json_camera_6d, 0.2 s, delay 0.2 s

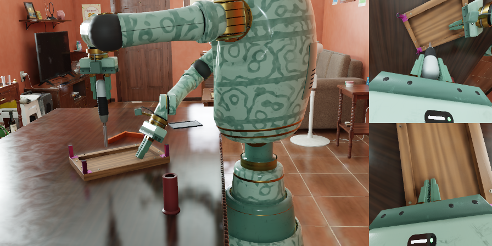R -161 116 1368, -47 88 -8, -51 -20 83, 4. L -267 -90 1224, 3 96 28, 100 -1 -8, 32. Base. Camera 483, -3 -97 -26
{"right": {"position": [-0.161, 0.116, 1.368], "rotation": [-0.714, -0.438, -0.546, -0.514, -0.201, 0.834], "gripper": 0.004}, "left": {"position": [-0.267, -0.090, 1.224], "rotation": [0.073, -0.283, 0.956, 0.997, -0.010, -0.079], "gripper": 0.032}, "base": [0.000, 0.000, 0.000]}

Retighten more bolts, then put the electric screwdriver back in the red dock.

{"right": {"position": [-0.161, 0.118, 1.370], "rotation": [-0.716, -0.436, -0.545, -0.513, -0.201, 0.834], "gripper": 0.007}, "left": {"position": [-0.287, -0.059, 1.191], "rotation": [0.072, -0.280, 0.957, 0.997, -0.009, -0.078], "gripper": 0.023}, "base": [0.000, 0.000, 0.000]}
